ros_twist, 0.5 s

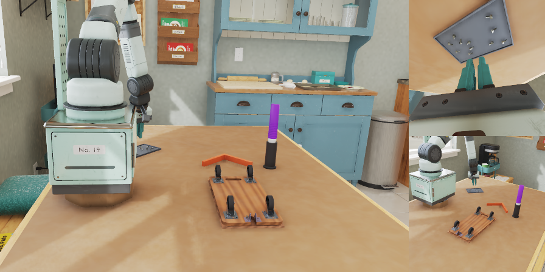R 90 410 66, -7 34 -94, -87 -48 -11, 11. Camera 144 -1026 453, 14 95 -26, 99 -14 4

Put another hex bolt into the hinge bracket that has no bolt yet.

twist: {linear: {x: -0.029, y: -0.024, z: -0.006}, angular: {x: 0.62, y: 0.08, z: -0.98}}
gripper: {position: 0.011}
